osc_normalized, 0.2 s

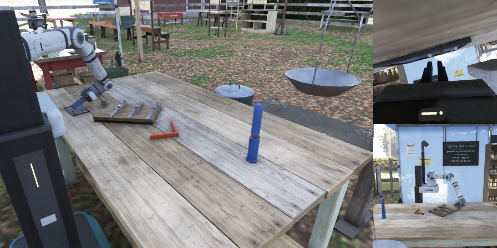R 442 -287 33, -10 91 -40, -98 -3 17, 12. Base. Camera -1024 8 578, 73 -53 -44, -59 -81 0

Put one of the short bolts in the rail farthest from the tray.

[0.010, 0.003, -0.040, 0.000, 0.000, 0.000, 0.79, 0.000, 0.000, 0.000]
